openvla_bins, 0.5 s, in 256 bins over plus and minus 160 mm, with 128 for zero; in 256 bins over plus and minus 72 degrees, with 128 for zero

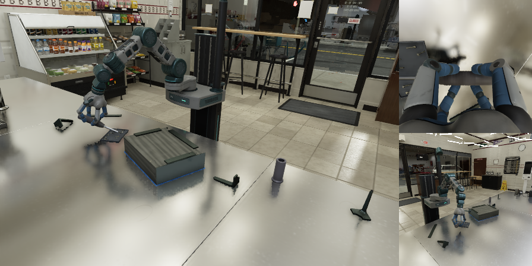R -560 -68 1342, -38 82 43, -57 -57 59, 42, tips 0 -31 155, 31 0 155, 0 30 155, -31 0 155. Base. Camera 1358, 5 -91 -41

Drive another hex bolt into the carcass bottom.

117 123 128 128 129 126 44 128 128 128 128 128 128 128 128 128 128 128 128 128 128 128
